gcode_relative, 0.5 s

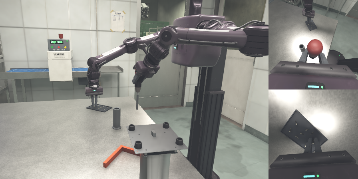R 621 -214 24, 0 0 -100, 99 12 0, 8. L 429 149 262, 22 -63 -74, -94 -33 0, 34. Base. Camera 687 989 447, -27 -93 -25, -96 27 3

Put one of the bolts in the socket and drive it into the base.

T1 G91 G1 X-0.4 Y-0.3 Z-9.1 A0.5 B-0.4 C-0.8 S9.1
T2 G91 G1 X0.0 Y0.1 Z0.0 A0.0 B0.0 C0.0 S0.4
